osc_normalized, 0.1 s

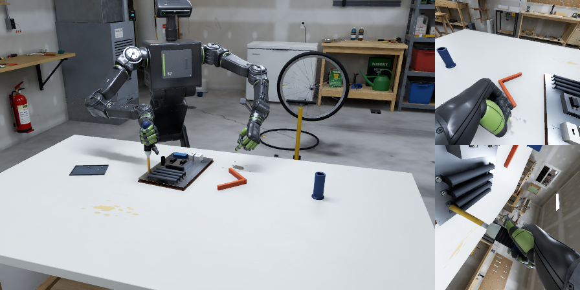R 620 -331 930, 60 -76 -25, 77 63 -5, 0, tips 65 96 78, 21 30 71, 5 29 61, -11 28 56, -27 37 70. L 638 95 857, -17 -61 -77, -98 15 10, 0, tips 21 -44 80, 17 -47 124, 6 -44 74, -10 -40 66, -22 -38 60. Base. Camera 2033 -606 1476, -86 37 -36, 40 92 0

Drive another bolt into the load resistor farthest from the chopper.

[0.003, 0.002, 0.003, 0.000, 0.000, 0.000, 0.99, 0.000, 0.000, 0.000, 0.000, 0.000, 0.000, 0.000, 0.000, 0.000, 0.000, 0.000, 0.000, 0.000, 0.000, 0.000, 0.000, 0.000, 0.000, 0.000, 0.000, 0.000, 1.00, 0.000, 0.000, 0.000, 0.000, 0.000, 0.000, 0.000, 0.000, 0.000, 0.000, 0.000, 0.000, 0.000, 0.000, 0.000, 0.000, 0.000, 0.000]
